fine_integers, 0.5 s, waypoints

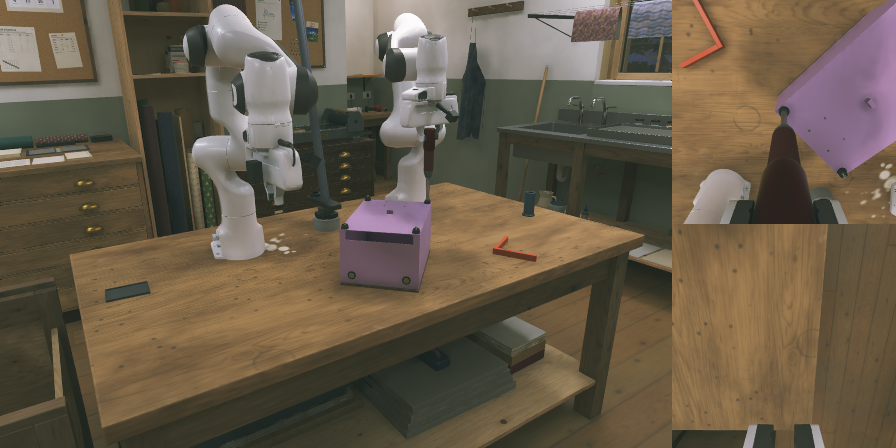R 611 -461 330, 0 0 -100, 100 0 0, 13. L 403 141 376, 0 0 -100, 1 -100 0, 36. Camera 1519 -845 592, -82 48 -32, 51 86 -3
61075,-46102,33005,-22172,-22237,-5,1276,40333,14115,37555,-31394,-89,-19,3647

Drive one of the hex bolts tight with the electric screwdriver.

61031,-46113,33050,-22114,-22230,-68,1276,40331,14117,36955,-31431,-93,-8,2666
